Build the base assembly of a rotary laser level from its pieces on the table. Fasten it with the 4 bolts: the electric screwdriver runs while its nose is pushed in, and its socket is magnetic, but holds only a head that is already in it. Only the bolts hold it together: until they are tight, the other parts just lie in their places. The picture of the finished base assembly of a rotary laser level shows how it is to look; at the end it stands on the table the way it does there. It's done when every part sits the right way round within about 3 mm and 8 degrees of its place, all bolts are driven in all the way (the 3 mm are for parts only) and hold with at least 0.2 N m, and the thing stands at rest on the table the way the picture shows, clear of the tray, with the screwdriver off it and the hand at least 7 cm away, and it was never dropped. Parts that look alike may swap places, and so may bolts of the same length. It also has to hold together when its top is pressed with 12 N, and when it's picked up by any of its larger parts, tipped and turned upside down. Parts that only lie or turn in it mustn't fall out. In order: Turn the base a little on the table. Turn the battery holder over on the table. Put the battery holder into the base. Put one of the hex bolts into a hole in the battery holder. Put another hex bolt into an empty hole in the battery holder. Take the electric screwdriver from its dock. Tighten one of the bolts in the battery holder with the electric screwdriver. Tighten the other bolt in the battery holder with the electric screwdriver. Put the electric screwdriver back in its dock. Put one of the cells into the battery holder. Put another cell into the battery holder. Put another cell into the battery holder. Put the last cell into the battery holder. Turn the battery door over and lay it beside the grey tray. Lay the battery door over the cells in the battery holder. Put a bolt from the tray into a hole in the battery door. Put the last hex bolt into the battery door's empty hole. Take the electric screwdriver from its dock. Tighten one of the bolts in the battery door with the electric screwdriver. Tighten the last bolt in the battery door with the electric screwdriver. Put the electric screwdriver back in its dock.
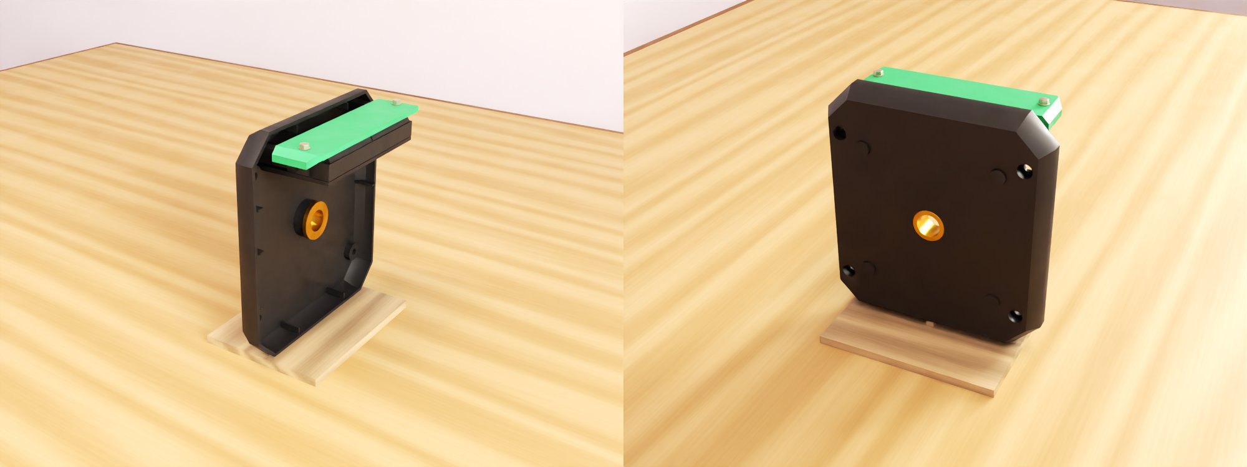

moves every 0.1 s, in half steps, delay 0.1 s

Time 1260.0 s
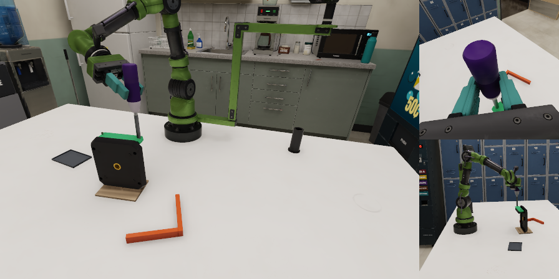C528 R455546398572547449443500418035e464489477

hold
R496508502
hold
R497510501
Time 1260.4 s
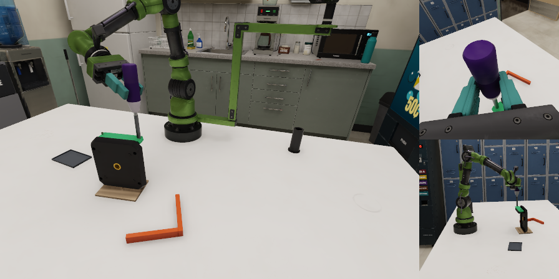C528 R454546399573546449443500418035e464489477

hold
hold
hold
hold
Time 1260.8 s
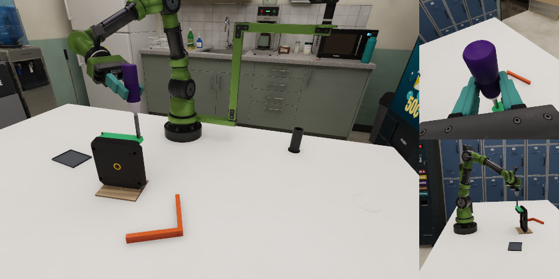C528 R454546399573546449443500418035e464489477

R497510501
hold
hold
hold
